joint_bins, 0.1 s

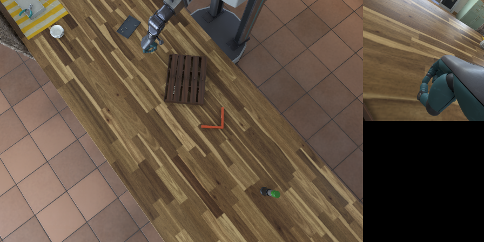R joints -8 77 54 -10 -54 36, 639 77 66, -16 16 -97, 91 -36 -21, 0, tips 18 42 103, 20 54 102, 7 33 76, -8 29 69, -18 30 61. Torso joints 663. Base. Camera 926 781 1434, -11 -17 -98, -79 61 -2

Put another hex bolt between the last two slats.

120 129 135 121 124 143 0 128 128 128 128 128 128 128 128 128 128 128 128 128 128 128 128 128 128 128
